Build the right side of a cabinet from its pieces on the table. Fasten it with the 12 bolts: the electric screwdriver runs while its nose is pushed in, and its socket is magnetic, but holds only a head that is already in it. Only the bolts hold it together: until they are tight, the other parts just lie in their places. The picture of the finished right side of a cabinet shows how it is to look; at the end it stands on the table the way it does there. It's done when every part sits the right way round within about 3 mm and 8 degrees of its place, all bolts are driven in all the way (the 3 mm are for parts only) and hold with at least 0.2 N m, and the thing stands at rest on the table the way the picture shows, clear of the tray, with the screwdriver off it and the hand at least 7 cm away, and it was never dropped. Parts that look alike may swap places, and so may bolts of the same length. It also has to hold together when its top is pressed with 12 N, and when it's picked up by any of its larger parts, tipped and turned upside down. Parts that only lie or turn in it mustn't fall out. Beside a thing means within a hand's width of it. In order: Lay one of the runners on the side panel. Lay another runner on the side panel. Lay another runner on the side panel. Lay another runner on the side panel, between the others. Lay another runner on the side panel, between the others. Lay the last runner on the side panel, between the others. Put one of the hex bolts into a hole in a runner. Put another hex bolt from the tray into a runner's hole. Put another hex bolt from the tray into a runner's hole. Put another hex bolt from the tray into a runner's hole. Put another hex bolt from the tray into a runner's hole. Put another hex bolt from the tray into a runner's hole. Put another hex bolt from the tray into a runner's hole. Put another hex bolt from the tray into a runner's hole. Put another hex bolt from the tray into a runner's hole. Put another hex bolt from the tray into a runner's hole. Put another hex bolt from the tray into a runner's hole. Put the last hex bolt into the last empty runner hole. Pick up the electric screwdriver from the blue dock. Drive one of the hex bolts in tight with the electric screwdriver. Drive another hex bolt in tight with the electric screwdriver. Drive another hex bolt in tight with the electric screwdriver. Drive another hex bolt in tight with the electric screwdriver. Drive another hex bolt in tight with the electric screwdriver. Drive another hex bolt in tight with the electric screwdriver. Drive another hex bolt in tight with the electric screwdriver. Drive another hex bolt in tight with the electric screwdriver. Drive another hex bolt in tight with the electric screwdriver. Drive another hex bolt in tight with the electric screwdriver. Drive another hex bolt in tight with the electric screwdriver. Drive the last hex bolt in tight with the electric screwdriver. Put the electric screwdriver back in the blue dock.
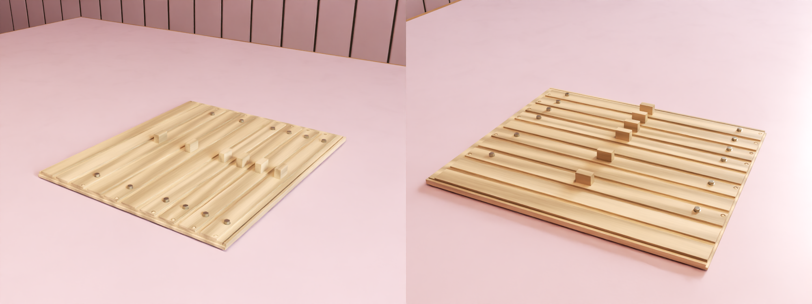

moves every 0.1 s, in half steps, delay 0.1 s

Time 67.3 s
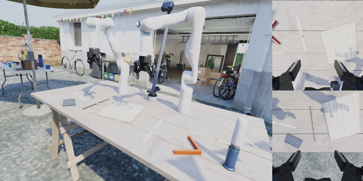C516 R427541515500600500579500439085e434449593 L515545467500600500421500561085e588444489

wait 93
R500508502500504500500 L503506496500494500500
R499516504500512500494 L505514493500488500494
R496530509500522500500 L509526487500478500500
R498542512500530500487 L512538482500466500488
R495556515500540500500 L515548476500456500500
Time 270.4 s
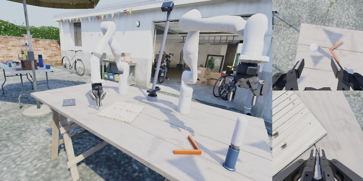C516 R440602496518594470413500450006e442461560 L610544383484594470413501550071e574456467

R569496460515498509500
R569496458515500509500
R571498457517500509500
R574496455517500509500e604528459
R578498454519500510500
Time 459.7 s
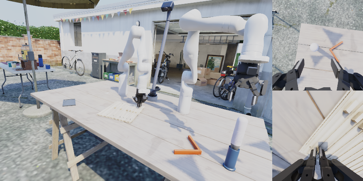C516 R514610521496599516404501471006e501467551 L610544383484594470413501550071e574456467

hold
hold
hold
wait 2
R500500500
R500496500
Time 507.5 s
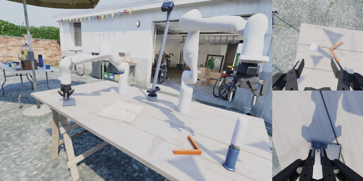C516 R358609540482595526583501556013e445505522 L610544383484594470413501550071e574456467

R512486482531500520500
R512488482536500523500
R514490480538500524500
R512488482538500524500
R512490480536500523500
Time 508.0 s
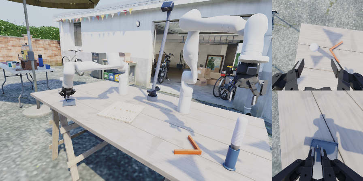C516 R361605536465579551583501556013e462522514 L610544383484594470413501550071e574456467

R512494482536500523500
R511498484532500522500
R509506487527500517500e519586497
R506510491518500512500
R502514498511500506500
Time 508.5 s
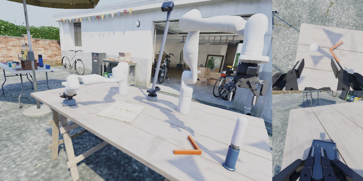C516 R364604531452554569582502557013e471545511 L610544383484594470413501550071e574456467

R500508500
R500506500
hold
hold
hold
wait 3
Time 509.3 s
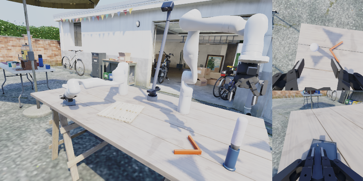C516 R364606531451551570582501557013e471550511 L610544383484594470413501550071e574456467

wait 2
R498500502
R495502507
R491508515
R488514522502498500500
R485518528
R483518525500498500500
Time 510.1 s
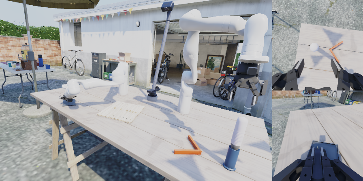C516 R362608535450551570582501557013e471551511 L610544383484594470413501550071e574456467

R486514522
R491512515
R495508507
R497504504
hold
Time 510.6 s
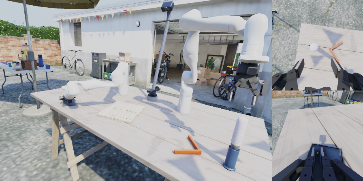C516 R359611539450551570582501558013e470553511 L610544383484594470413501550071e574456467

R500502500
R500502500500500500487
hold
hold
hold
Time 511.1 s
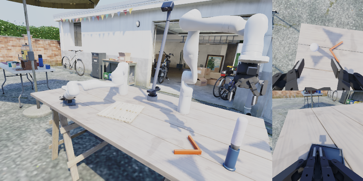C516 R359611539450551570582501558006e470553511 L610544383484594470413501550071e574456467

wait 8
R500498498
R503494494
R510488490498498498500
R521482486494498497500
R538480485485496491500
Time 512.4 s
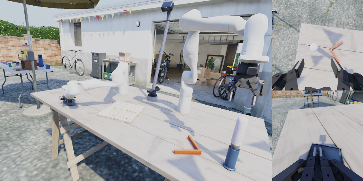C516 R360610538450552569581501558006e470552511 L610544383484594470413501550071e574456467

R556484486477494483500
R572488483470490478500e562396506
R586494486464490473500
R594496485461488470500
R596494488461488468500
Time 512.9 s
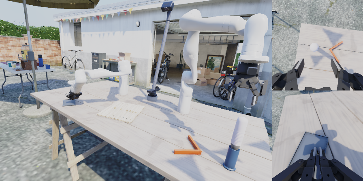C516 R375607534456573553577501563006e484529512 L610544383484594470413501550071e574456467

R598496486465488469500
R600494487471488472500e523384549
R605494485474486475500
R607492486478486477500
R606492488480486478500
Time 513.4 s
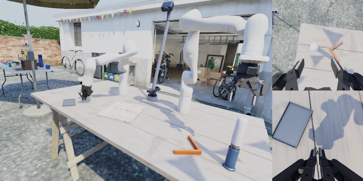C516 R402606531474594524569501572006e491495525 L610544383484594470413500550071e574456467

R608492488480486478500e522424557
R608492490482486478500
R608492488484486479500
R606492488487486481500
R606492490489486484500
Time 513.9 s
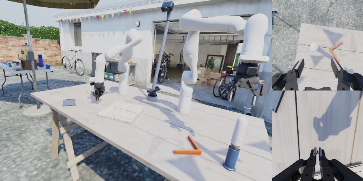C516 R430604529492600505559501580006e497476540 L610544383484594470413501550071e574456467

R606494490492486488500
R606492490495486493500e555480545
R608492490499484496500
R606492490499486496500
R606494490499486496500
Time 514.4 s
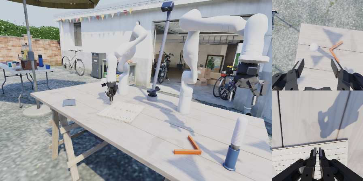C516 R459602527501600498548501588006e508467554 L610544383484594470413501550071e574456467

R608492488499486496500
R606492488499484496500
R606494488497484495500e549498544
R606494490497486493500
R604494489497486493500
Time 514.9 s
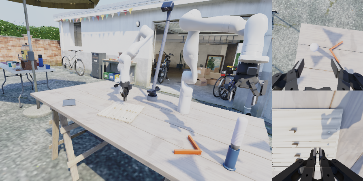C516 R487600524505600497536501593006e522465567 L610544383484594470413501550071e574456467

R600496490498486491500
R593502491498486491500
R577508490499490494500
R556516494499492496500
R533518496e517514497
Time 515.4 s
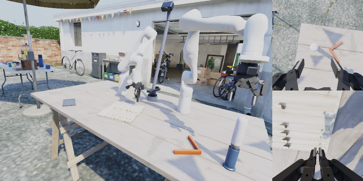C516 R512600522511599497525500597006e529466575 L610544383484594470413501550071e574456467

R513516496
R502510498
hold
hold
R500500500
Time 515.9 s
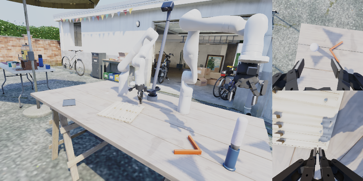C516 R517603522512599497523501597006e532468574 L610544383484594470413501550071e574456467

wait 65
R500502500
R500510500
R500518500
R500522500
R500522500
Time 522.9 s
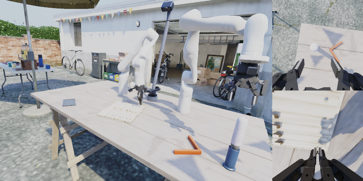C516 R517605522512599497523500597006e532469573 L610544383484594470413501550071e574456467

R500518500
R500510500
R500504500
R498502502
R498502502
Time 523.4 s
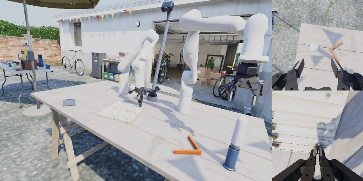C516 R517609522512599497523501597006e533471570 L610544383484594470413501550071e574456467

R498502500
R498502498
hold
hold
R501502496
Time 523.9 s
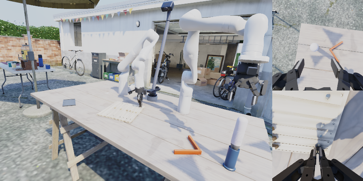C516 R517609522512599497523500597006e533471570 L610544383484594470413501550071e574456467

hold
R502502500
hold
hold
R500502502
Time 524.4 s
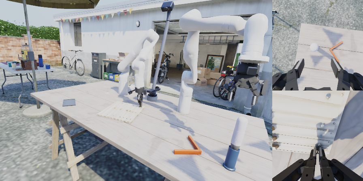C516 R517609522512599496523501597006e533471570 L610544383484594470413501550071e574456467

hold
R498502500
hold
hold
hold
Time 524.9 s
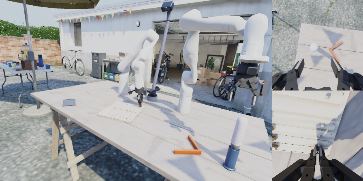C516 R517610522512599497523500597006e533472570 L610544383484594470413501550071e574456467

R500502498
hold
hold
hold
hold
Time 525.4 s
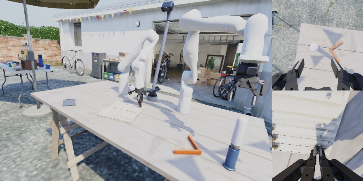C516 R517610522512599497523500597006e533472569 L610544383484594470413501550071e574456467

hold
hold
hold
hold
hold
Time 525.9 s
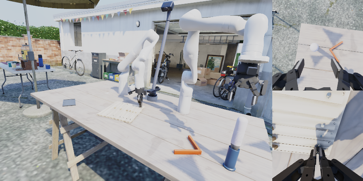C516 R517610522512599497523500597006e533472569 L610544383484594470413501550071e574456467

hold
hold
R500500500
hold
hold
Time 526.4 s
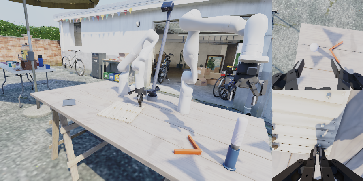C516 R517610522512599497523500597006e533472569 L610544383484594470413501550071e574456467

hold
hold
hold
hold
hold
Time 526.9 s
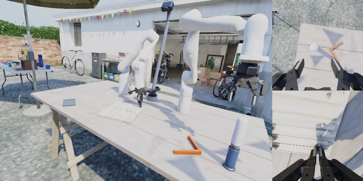C516 R517610522512599497523501597006e533472569 L610544383484594470413501550071e574456467

hold
hold
hold
hold
hold
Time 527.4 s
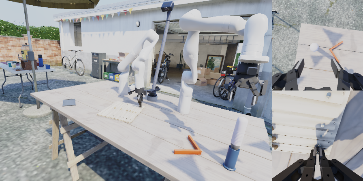C516 R517610522512599497523501597006e533472569 L610544383484594470413501550071e574456467

hold
hold
hold
hold
hold
hold
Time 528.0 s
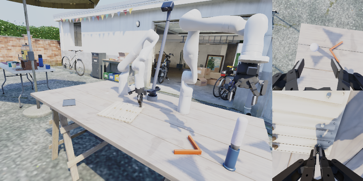C516 R517610522512599497523501597006e533472569 L610544383484594470413501550071e574456467

hold
hold
hold
hold
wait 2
L501504496
